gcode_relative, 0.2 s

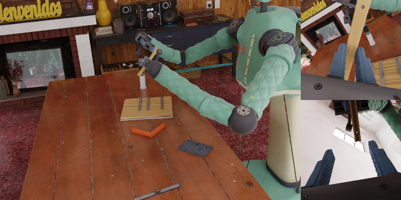R 686 -152 1175, 0 100 0, -71 0 -71, 56. L 713 -20 1122, 0 -100 -8, -75 5 -65, 15. Camera 1000 1741 1659, -14 -91 -39, -98 19 -8

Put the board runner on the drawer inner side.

T1 G91 G1 X0.0 Y-0.4 Z0.0
T2 G91 G1 X4.6 Y-22.0 Z10.9 A-2.9 B-2.4 C-0.2 S9.0
